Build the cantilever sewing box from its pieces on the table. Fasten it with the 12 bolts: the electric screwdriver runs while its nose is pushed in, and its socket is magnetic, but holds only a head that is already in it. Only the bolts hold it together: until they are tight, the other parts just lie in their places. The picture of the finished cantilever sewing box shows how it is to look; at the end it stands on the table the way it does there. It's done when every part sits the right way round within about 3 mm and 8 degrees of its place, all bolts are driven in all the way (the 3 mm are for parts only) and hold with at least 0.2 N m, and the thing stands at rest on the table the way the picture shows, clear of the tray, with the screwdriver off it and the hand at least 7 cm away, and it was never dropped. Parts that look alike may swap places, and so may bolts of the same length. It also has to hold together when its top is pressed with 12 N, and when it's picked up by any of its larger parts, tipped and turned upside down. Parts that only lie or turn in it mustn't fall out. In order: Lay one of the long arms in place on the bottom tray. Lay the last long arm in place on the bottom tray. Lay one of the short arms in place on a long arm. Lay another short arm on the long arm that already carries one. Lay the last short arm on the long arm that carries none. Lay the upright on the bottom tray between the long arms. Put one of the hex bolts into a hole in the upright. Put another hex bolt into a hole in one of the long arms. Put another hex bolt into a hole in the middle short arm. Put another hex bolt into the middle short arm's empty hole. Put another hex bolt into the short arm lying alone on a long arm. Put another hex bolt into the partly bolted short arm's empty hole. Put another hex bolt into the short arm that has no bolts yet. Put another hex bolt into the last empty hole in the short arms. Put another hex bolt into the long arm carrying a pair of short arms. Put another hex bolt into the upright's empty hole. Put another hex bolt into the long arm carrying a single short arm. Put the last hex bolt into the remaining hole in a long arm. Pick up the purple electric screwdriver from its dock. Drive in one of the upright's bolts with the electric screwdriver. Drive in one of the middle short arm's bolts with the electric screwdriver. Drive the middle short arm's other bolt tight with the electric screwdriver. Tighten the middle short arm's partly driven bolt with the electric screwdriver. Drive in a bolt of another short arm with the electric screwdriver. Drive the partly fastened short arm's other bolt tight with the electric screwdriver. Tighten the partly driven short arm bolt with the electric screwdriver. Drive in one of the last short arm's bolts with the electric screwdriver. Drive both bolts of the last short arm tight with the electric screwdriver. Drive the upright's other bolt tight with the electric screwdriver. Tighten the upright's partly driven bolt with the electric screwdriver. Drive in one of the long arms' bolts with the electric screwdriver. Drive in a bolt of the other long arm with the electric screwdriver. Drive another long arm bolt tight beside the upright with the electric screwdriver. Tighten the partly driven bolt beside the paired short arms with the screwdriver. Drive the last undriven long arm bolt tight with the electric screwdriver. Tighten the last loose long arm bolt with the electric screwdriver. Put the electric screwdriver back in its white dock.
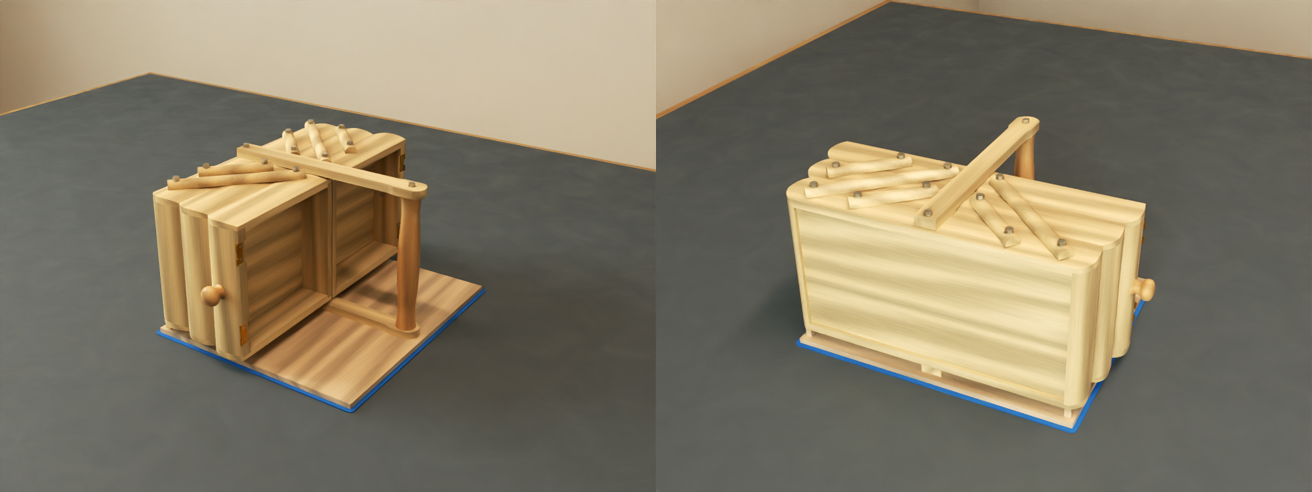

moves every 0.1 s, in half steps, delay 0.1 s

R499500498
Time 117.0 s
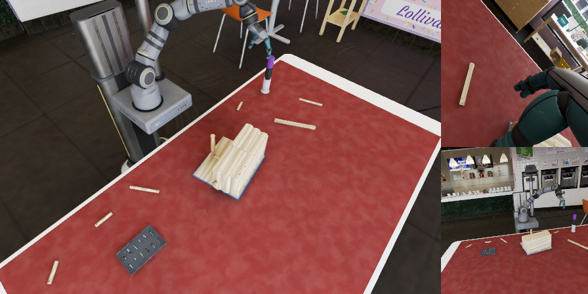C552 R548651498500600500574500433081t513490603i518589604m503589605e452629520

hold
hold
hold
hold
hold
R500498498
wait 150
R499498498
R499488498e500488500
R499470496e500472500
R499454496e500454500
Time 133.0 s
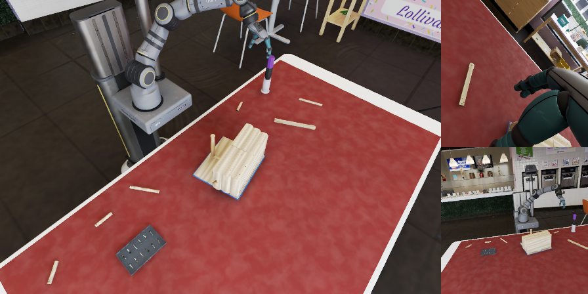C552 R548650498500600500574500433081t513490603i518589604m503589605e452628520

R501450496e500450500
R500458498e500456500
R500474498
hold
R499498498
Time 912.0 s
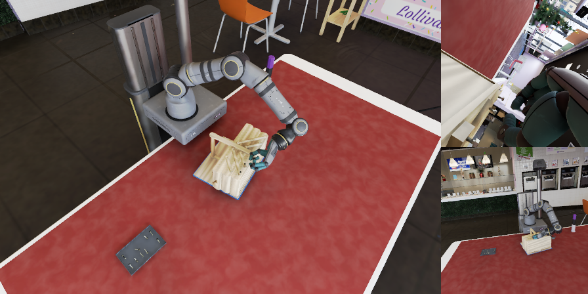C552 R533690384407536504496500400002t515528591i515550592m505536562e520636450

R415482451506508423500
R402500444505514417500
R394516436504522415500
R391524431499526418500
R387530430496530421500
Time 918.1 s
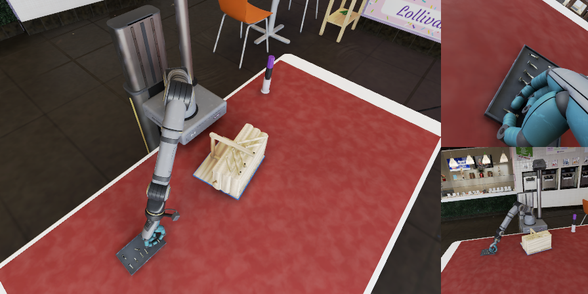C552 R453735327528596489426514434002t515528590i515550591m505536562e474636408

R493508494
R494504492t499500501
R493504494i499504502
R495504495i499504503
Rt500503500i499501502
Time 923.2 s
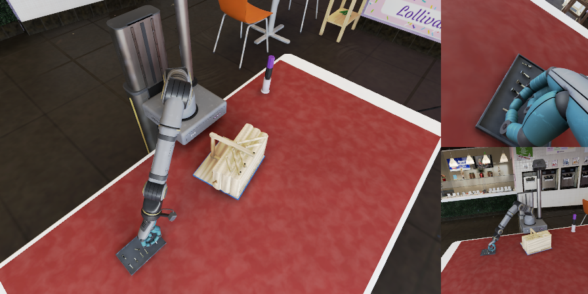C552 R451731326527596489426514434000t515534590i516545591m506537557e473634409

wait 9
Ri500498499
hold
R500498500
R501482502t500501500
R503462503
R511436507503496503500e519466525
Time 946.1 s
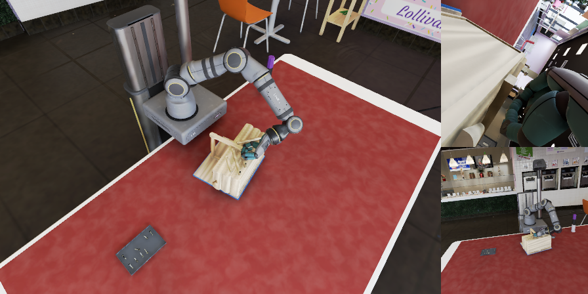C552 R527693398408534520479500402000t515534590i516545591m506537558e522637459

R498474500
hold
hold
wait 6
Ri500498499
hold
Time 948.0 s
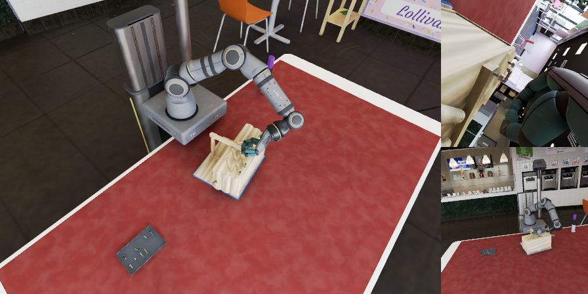C552 R527689398408534520479500402000t515534590i516544591m506537558e521634460

R491472479497502487500
R478464454496504474500
R468464429492506463500
R458474408492508455500
R455484397491508453500
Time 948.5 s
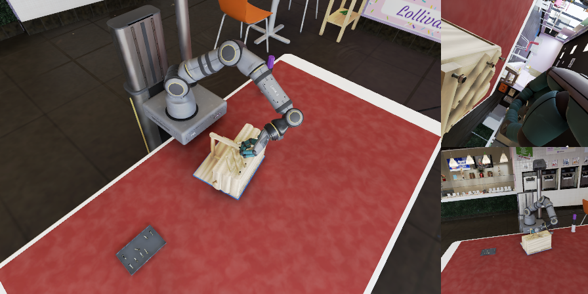C552 R524684391414547521477501403000t515534590i516544591m506537558e517629457

R453492396490506455500
R455498403489506458500
R459502414490504463500
R461508421490504465500
R464512426491504467500
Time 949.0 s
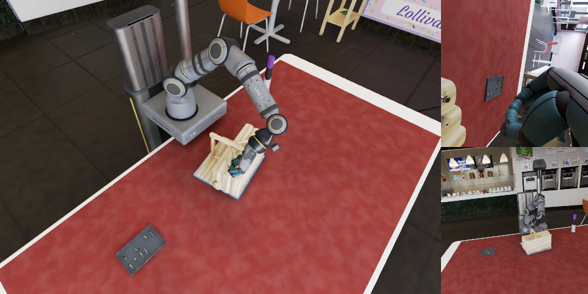C552 R515683370436574521472503404000t515534590i516544591m506537558e509622448

R467514431491504469500
R471512440493504476500
R476510453494502480500
R486506472495502486500
hold
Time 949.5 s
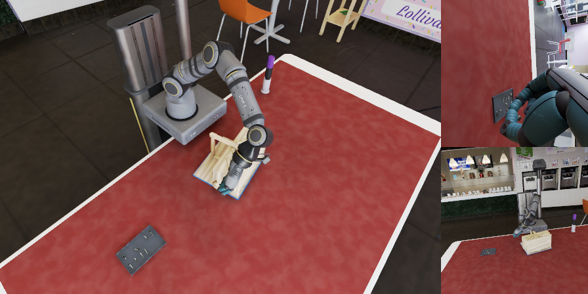C552 R508686355454587518469504405000t515534590i516544591m506537558e505621441

R499500498499500498500
hold
hold
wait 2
B495498500
B484494500
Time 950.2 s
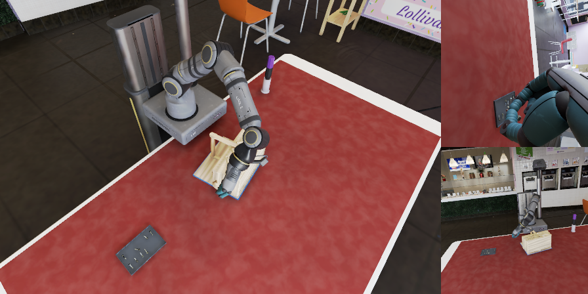C552 R507687353457589517469504405000t515534590i516544591m506537558e504621440

B469489500
B457485500
R494498501 B448482500
B444480500
B445480500
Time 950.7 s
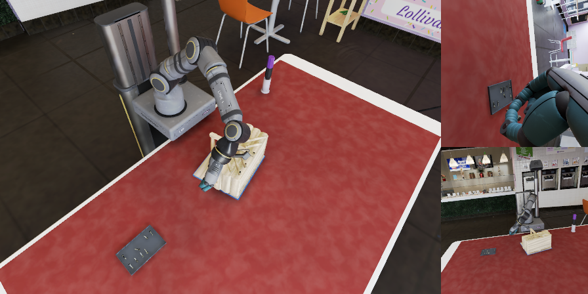C552 R491687360457589517469504405000t515534590i516544591m506537558e487621447

B450482500
B460485500
B472490500
B487495500
hold
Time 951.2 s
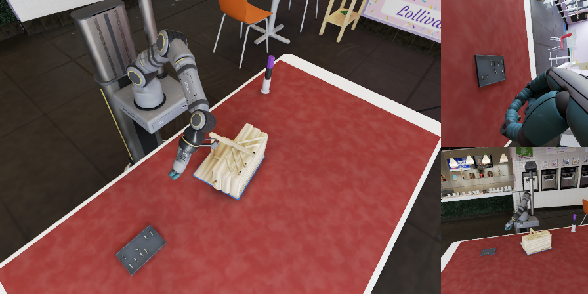C552 R467687370457589517469504405000t515534590i516544591m506537558e465621456

hold
hold
hold
hold
hold
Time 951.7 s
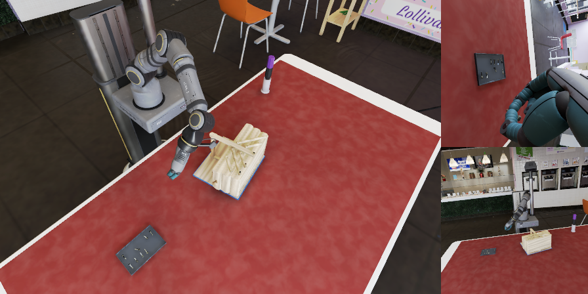C552 R467687370457589517469504405000t515534590i516544591m506537558e464621457

hold
hold
Rt499501500
hold
hold
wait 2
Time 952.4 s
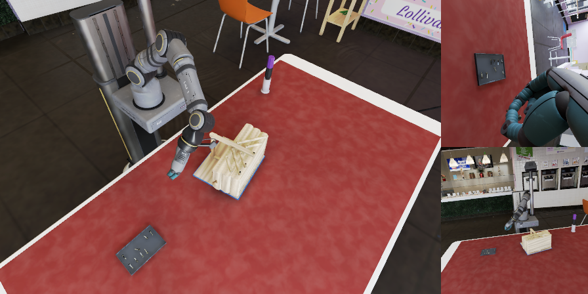C552 R467687370457589517469504405000t514534590i516544591m506537558e464621457

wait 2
R493504488499500496500
R484508474496502489500
R477514458494502482500
R473516450493504478500
R472518446493504476500t501502500
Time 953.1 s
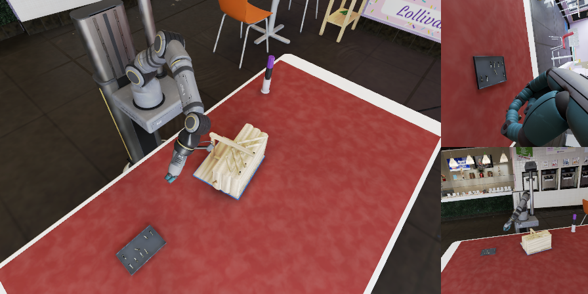C552 R465688366462591516469504405000t514534590i516544591m506537558e463621454

R472520446493504476500
R474522446493502478500
R478524447491502477500t500501499
R478526447491504477500
R477528449491504477500
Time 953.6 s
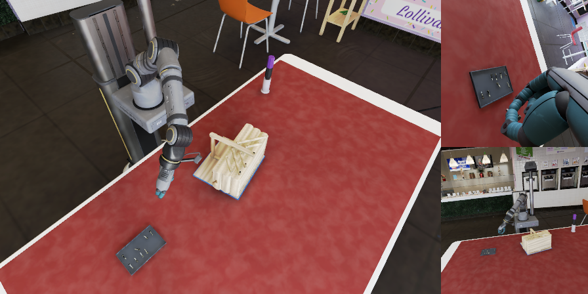C552 R460694354479597512467505406000t515535591i516544592m506537558e458623447

R473530448493504478500
R475532451492502480500
R476534453492502480500
R478536456492502480500
R477536458492504480500
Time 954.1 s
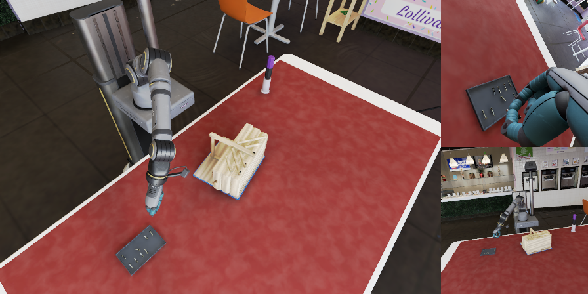C552 R455701342496600507465505406000t514535590i516544591m506537558e453627438

R481538460492504482500
R482540463492504482500
R486542464492502482500
R486546466494502482500
R487548470493502484500
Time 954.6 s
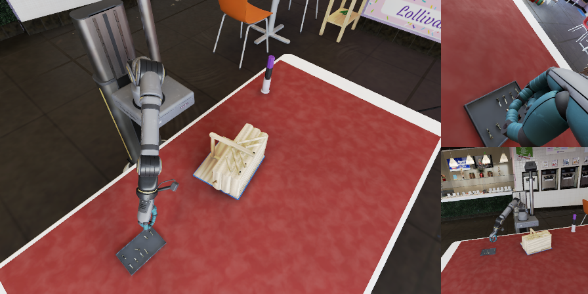C552 R451710333511599502463506407000t514535590i516544591m506537558e447633430

R486552472493502484500
R487556476493502486500
R489562479493502486500
R492568484495502488500
R495562488t501501500
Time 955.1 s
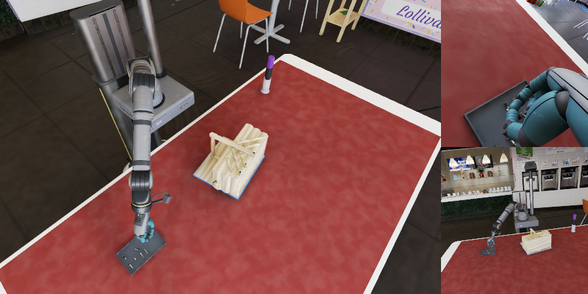C552 R449722327522597497463506407000t514535590i516544591m506537558e442641424

R497550493
R499530496
R500514498
hold
hold
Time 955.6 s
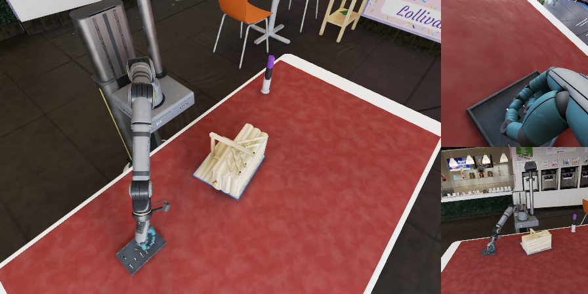C552 R448732325525597496463506407000t515535590i516544591m506537558e440649421

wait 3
R500504500
R500510502498500500500
R502514500
R502516500
R502512500
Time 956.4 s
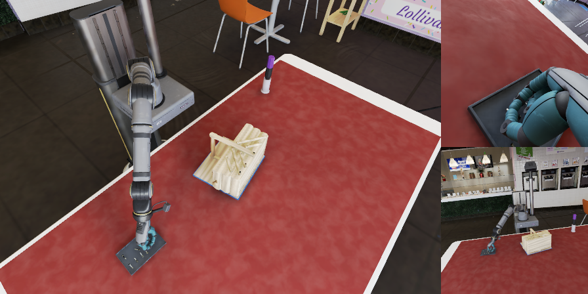C552 R449734325526597495463505407000t515535590i516544591m506537558e440649421

hold
hold
hold
hold
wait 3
Rt500500499i500499500
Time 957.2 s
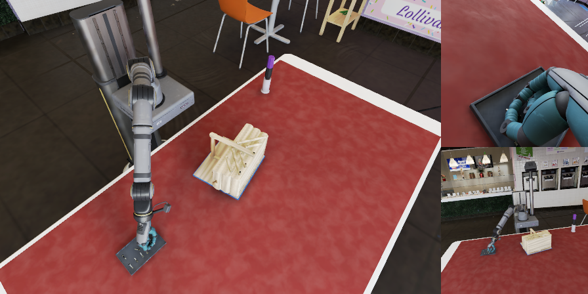C552 R449735325526597495463505407000t515535591i516544591m506537558e440650421

Rt500499500i500501500
Rt500498500i500502500
Rt500497500i500503500
Rt500497500i500504500m500500501
Rt500497500m500500503
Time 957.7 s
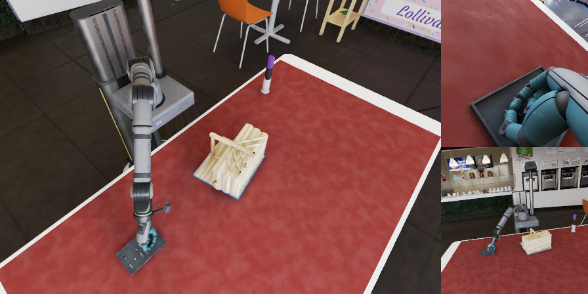C552 R449736325526597495463505407000t515532590i516546591m506537558e440650421

Rm500499504
Ri499501500
hold
Rm500500501
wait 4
R500494500
R498482501
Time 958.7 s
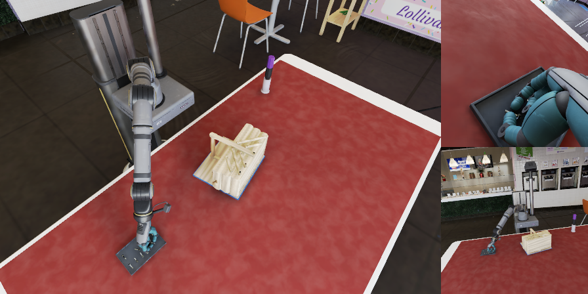C552 R449735325526596495463505407000t515530590i515549591m506536562e440650421

R488472505
R472470512
R463474516
R465480516500500498500
R474486512
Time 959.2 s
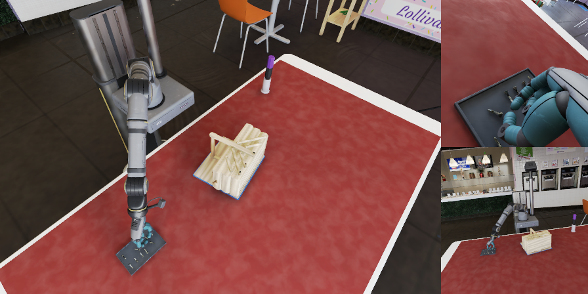C552 R444730327526596494462505407000t515530590i515549592m506536562e438644422

hold
hold
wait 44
Ri500499500
R503496497500492502500
R508494492498480501500
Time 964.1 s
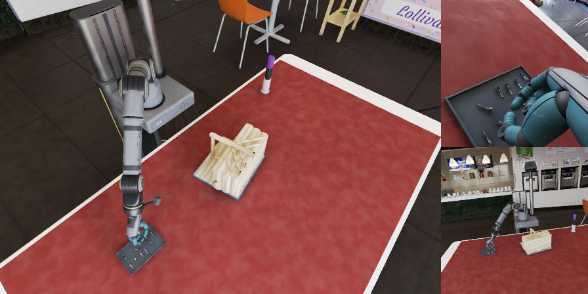C552 R442729328527596495463505407000t515530590i515549592m506536562e435641422

R511504488498472501500
R511516488496472501500
R508518492498482501500
hold
hold
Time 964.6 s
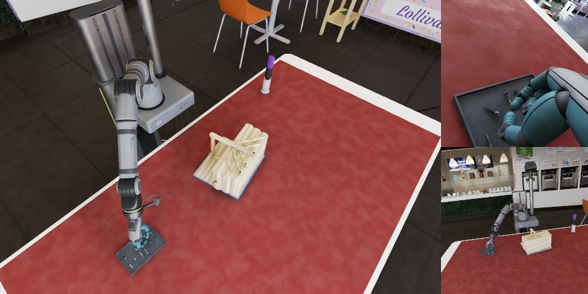C552 R443731326526597497478503402000t515530590i515548592m506536562e429644420

R500500500
hold
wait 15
R509504498500498500500
R522508495
R526516494498498500500
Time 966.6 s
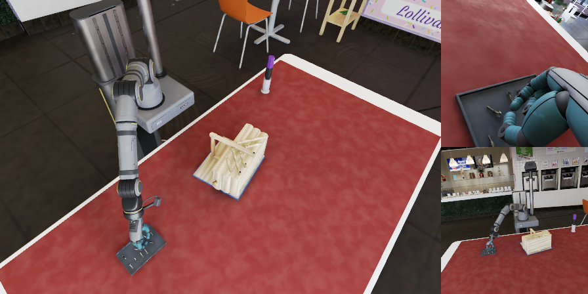C552 R444731326526597498480503402000t515530590i515548592m506536562e429645420

R522524495
R511520496
hold
hold
R500500500
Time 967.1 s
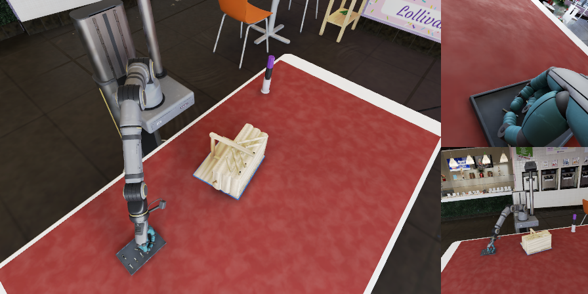C552 R448735325526597497480502402000t515530590i515548592m506536562e431649419

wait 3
R500502500
hold
R502504500
R502504500500498500500
R501506502
R500506502t499500500
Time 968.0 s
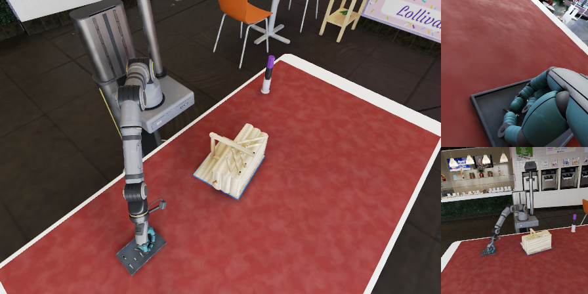C552 R448736325526596497480502402000t515530590i515548591m506536562e431650419

R500508502
hold
Rt499504501i500496501
R500506500t500504501
hold
R501504502t500501500
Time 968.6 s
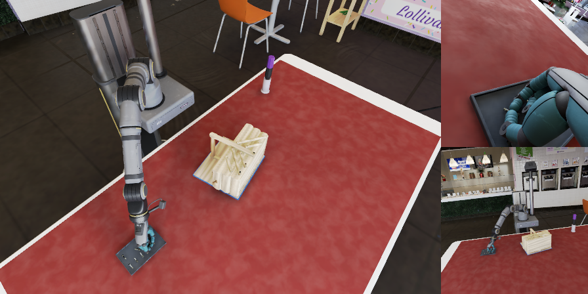C552 R448736325526596497481502402000t515533590i516545592m506536562e431650419

R501506502t500500499i500499499m500500499
Rm500500498
Rt500501499i500498499
Rm500500498
Rm500500498
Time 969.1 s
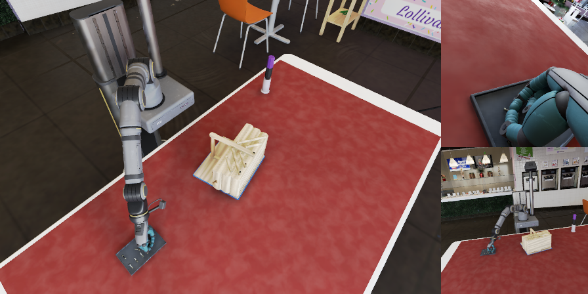C552 R448736325526596497481502402000t515533589i516545591m506536560e431650419

Rt500501500
hold
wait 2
R501496502
R502484500
R502474500
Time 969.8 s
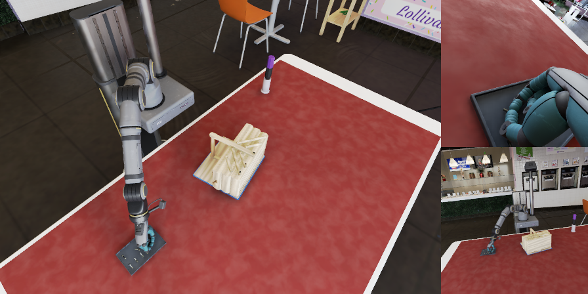C552 R448736325526597497481502402000t515533590i516544591m506536559e431650419

R500470500
R500478500
hold
R500496500
hold
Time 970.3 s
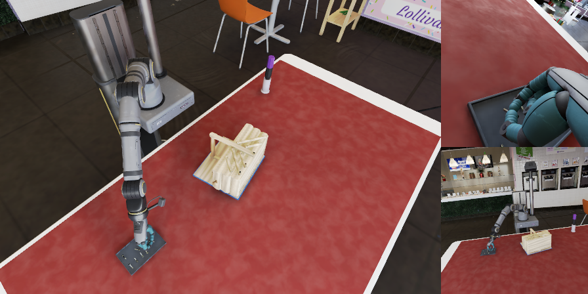C552 R448731325526597497481502402000t515533590i516544591m506536559e431646420

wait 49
B500499500
B500490500
B500476500
B501461500
B501453499
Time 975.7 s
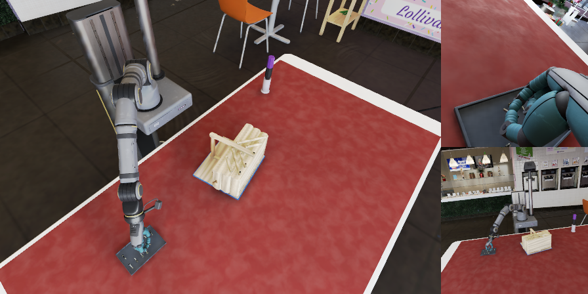C552 R444731321526597497481502402000t515533590i516544591m506536559e428646417

B501453499
B501463500
B501479500
hold
hold
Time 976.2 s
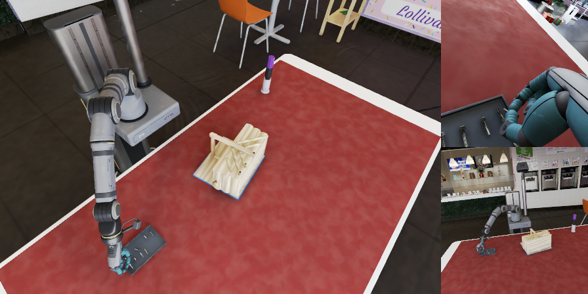C552 R431731306526596497481503402000t515533590i516544591m506536559e415646402

hold
hold
hold
hold
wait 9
R502488500
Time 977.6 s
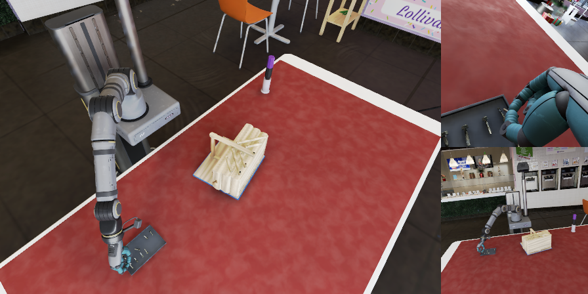C552 R432731307526597497481502402000t515533590i516544591m506536559e415646402

R501470502
R508446510501494504500
R518426519502488509500
R534410531501478513500
R552406541502472517500
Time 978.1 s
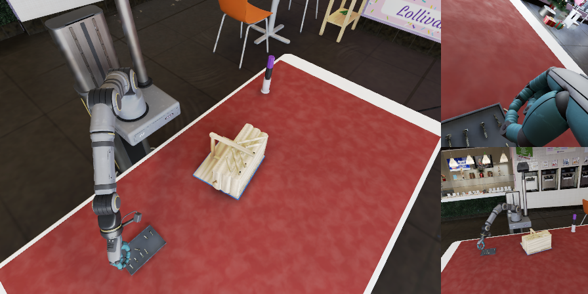C552 R434721309523597499485502401000t515533590i516544591m506536559e416640404

R566410553501466521500
R577420564500464525500
R583430573500462525500
R588436580498460526500
R591442583496460526500
